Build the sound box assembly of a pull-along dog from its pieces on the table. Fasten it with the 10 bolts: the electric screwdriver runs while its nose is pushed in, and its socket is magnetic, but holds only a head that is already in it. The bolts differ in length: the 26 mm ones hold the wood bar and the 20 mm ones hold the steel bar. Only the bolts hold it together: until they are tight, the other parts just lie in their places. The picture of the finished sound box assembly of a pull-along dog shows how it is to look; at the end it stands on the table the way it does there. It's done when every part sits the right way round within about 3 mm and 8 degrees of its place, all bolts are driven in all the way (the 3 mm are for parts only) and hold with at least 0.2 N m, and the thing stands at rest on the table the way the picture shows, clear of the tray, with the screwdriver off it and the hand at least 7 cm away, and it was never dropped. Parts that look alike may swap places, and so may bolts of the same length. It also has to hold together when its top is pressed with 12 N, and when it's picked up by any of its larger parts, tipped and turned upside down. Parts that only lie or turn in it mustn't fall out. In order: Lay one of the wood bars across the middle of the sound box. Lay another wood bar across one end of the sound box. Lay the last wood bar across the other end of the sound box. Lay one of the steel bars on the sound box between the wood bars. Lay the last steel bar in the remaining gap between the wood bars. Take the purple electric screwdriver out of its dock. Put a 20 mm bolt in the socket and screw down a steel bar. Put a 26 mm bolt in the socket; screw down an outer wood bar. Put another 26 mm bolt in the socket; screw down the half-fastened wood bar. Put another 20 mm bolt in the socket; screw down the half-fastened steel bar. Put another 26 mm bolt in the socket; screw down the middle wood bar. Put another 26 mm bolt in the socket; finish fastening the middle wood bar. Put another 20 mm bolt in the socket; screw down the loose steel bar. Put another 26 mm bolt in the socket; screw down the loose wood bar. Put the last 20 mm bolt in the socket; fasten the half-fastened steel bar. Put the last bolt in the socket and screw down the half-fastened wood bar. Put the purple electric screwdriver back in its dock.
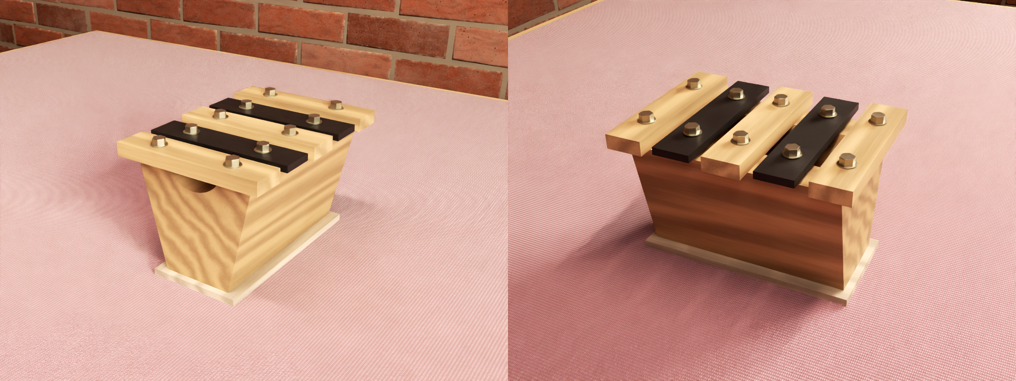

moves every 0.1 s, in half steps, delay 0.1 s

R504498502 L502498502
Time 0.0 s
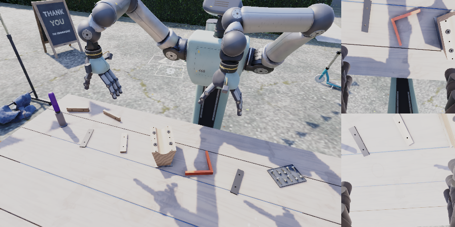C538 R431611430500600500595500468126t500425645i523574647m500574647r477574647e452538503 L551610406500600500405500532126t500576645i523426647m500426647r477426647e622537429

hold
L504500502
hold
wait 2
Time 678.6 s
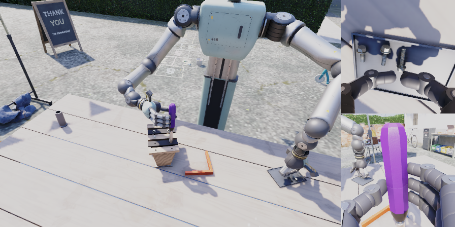C538 R504637417578498437437498422022t500479645i523518646m500518647r477518646e470631534 L645696391513599504406514470004t500512628i523397629m500490631r477397629e676582432

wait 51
Ri500482493
hold
hold
hold
hold
hold
hold
hold
hold
hold
hold
hold
hold
R500506504 L500500498
R500502504 L502502490
R500494504 L503506486500502500500
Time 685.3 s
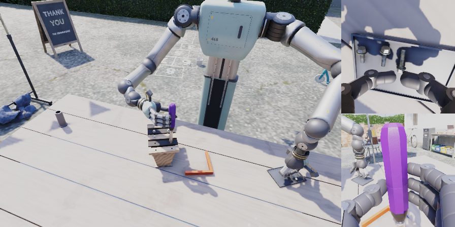C538 R504637417578498437437498422022t500479645i523518646m500518647r477518646e470631534 L645696391513599504406514470004t500512628i523397629m500490631r477397629e676582432

R498484504 L503510488
R498474504 L502510494
R498462502m500481492 L502510498
R502468504 L502510502
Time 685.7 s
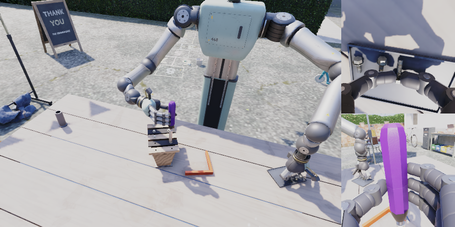C538 R503633417578499437437498422022t500479645i523518646m500518646r477518646e470631534 L646699388513599505405514471004t500512628i523397629m500490631r477397629e674583431

R502480504 L502508502
R502488502 L500506502
L500504502
Rt500531485
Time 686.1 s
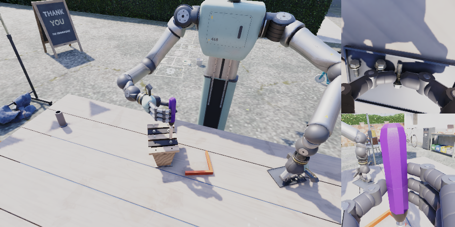C538 R504629417578499437437498422022t500479645i523518646m500518646r477518646e469631535 L646701388513599504405514471004t500512628i523397629m500490631r477397629e673584431

hold
Lt500497501m500503500
Lt500495501m500505500
Lm500505500
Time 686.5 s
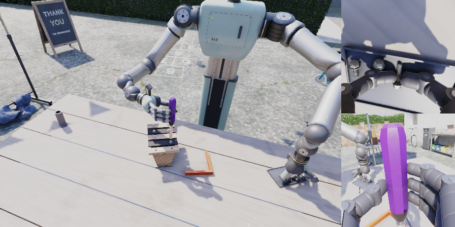C538 R504629417578499437437498422022t500479645i523518646m500518646r477518646e469631534 L646701388513599504405514471002t500511629i523397629m500491631r477397629e673584431

Lt500498499m500505497
R500498502 Lt500498498i500502501m500505496r500502501
Li500502502r500502502
L500498502t500498498i500504503r500503502
L500494502i500504503r500504503
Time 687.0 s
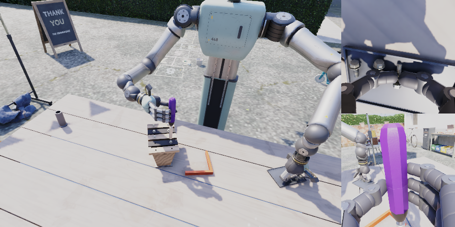C538 R503629417578499437437498422022t500479645i523518646m500518646r477518646e469631534 L646701388513599504405514471000t500510629i523399630m500492631r477399631e673584431

L500486502t500497498m500505497
L500480502i500502501r500502502
L500476502t500497498i500501501m500506497r500502502
L500472502t500496498i500502501
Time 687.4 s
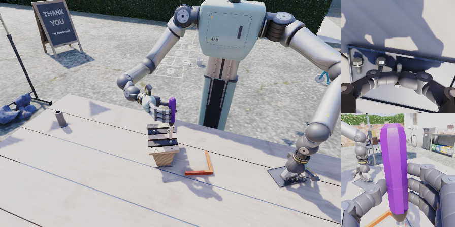C538 R503629417578499437437498422022t500479645i523518646m500518646r477518646e469631534 L646699388513599504405514471000t500510628i523403634m500492630r477403633e674583431

L502472502i500502502m500507496r500502502
L502476500t500495497i500502502m500508496
L498482500i500502502m500509495r500501500
Lt500494497m500510495r500499499
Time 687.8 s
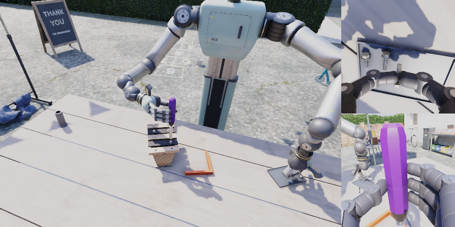C538 R503629417578499437437498422022t500479645i523518646m500518646r477518646e469631534 L646693388513599504405514471000t500510628i523405635m500493630r477404635e676580432

L500496502t500493496i500502501m500510494
Li500502501m500511493
Li500502501m500512492r500497498
Lt500492495m500513492
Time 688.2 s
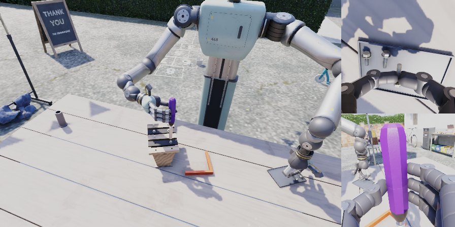C538 R503629417578499437437498422022t500479645i523518646m500518646r477518646e469631534 L646692388513599504405514471000t500509629i523408637m500493631r477406637e676580432

Li500501501m500513491r500498499
Lt500491494i500502501m500514491
Lm500515490
Lt500490494i500502501
Lt500490493i500501501m500516489r500500499
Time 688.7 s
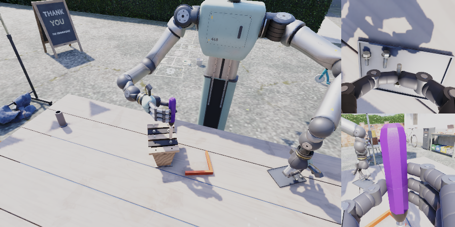C538 R503629417578499437437498422022t500479645i523518646m500518646r477518646e469631534 L646692388513599504405514471000t500509629i523411639m500493631r477406636e676580432

Li500501501m500517489
Lt500489493i500502501m500518488r500499499
Lt500489492i500502501m500518487r500498498
Lt500488491i500502501m500519486r500497498
hold
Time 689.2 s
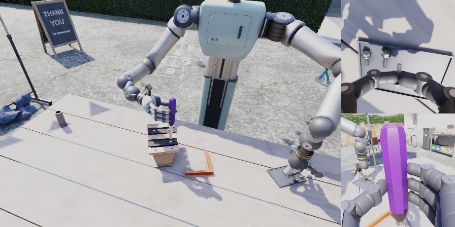C538 R503629417578499437437498422022t500479645i523518646m500518646r477518646e469631534 L646692388513599504405514471000t500509629i523413640m500493631r477410639e676580432

Lt500487491i500502501m500520485r500497498
Lm500521484r500499499
Lt500487490i500502502
Lt500486490i500502502m500522483
Lt500486489i500503501r500503502
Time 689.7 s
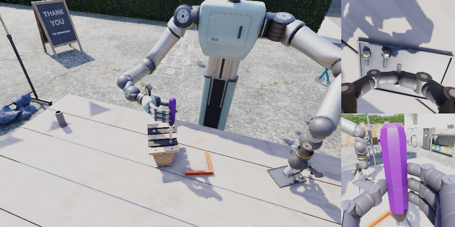C538 R503629417578499437437498422022t500479645i523518646m500518646r477518646e469631534 L646692388513599504405514471000t500509629i523414641m500493631r477408638e676580432

Li500502501m500523482r500504503
Lt500485489i500502501m500524481r500504503
Lt500485488r500502501
Lt500484488i500502501m500525480r500499499
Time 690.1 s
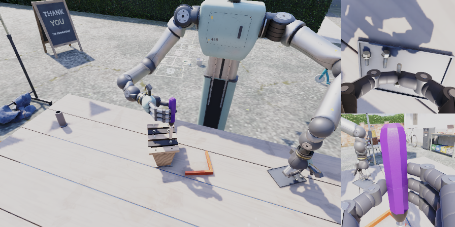C538 R503629417578499437437498422022t500479645i523518646m500518646r477518646e469631534 L646692388513599504405514471000t500509629i523417643m500493631r477411640e676580432

Lt500484487i500502501m500525479r500499499
Li500502501m500526478r500502501
Lt500483487i500502501r500504502
Lt500483486i500502501m500527477r500505503
Li500502501r500505502
Rm500482493 Li500502501r500504502
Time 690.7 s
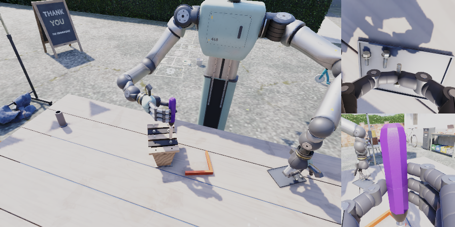C538 R503629417578499437437498422022t500479645i523518646m500518646r477518646e469631534 L646692388513599504405514471000t500509629i523420644m500493631r477414642e676580432

Lr500504502
Lr500505502
Li500501500r500504502
hold
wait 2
